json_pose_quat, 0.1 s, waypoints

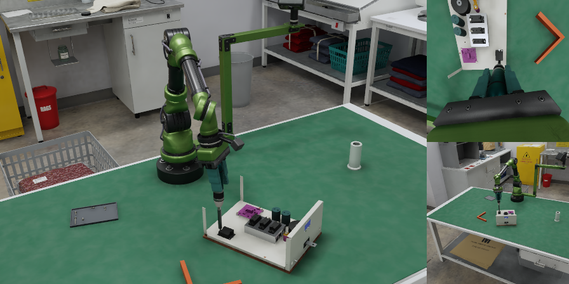R 406 -49 189, 12 10 -99, 58 -81 -1, 31. Camera 1417 -569 905, -79 40 -46, 47 88 -4
{"arm": {"position": [0.406, -0.049, 0.189], "rotation": [0.027, -0.949, -0.305, -0.074], "gripper": 0.031}}

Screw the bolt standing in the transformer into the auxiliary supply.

{"arm": {"position": [0.406, -0.049, 0.184], "rotation": [0.027, -0.948, -0.310, -0.075], "gripper": 0.000}}
